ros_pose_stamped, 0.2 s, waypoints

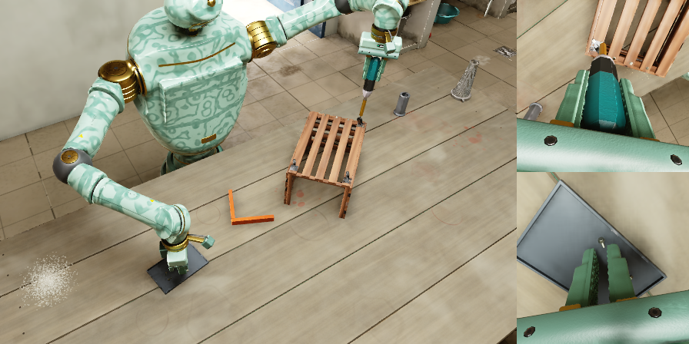R 570 -297 26, 0 0 -100, 91 -41 0, 11. L 471 410 350, 0 -5 -100, -71 -70 3, 29. Base. Camera 1195 -448 1038, -59 37 -72, 53 85 1
right_pose: {position: {x: 0.5697, y: -0.2972, z: 0.0256}, orientation: {x: 0.839, y: 0.544, z: 0.000, w: 0.001}}
right_gripper: {position: 0.0112}
left_pose: {position: {x: 0.4713, y: 0.4104, z: 0.3497}, orientation: {x: 0.922, y: -0.387, z: 0.012, w: 0.023}}
left_gripper: {position: 0.0292}
base: {forward: 0.0000, left: 0.0000, turn_left: 0.000}

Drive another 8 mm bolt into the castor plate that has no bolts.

right_pose: {position: {x: 0.5696, y: -0.2971, z: 0.0257}, orientation: {x: 0.839, y: 0.544, z: 0.000, w: 0.001}}
left_pose: {position: {x: 0.4681, y: 0.4306, z: 0.3353}, orientation: {x: 0.924, y: -0.383, z: 0.005, w: 0.003}}
left_gripper: {position: 0.0001}
base: {forward: 0.0000, left: -0.0001, turn_left: 0.000}
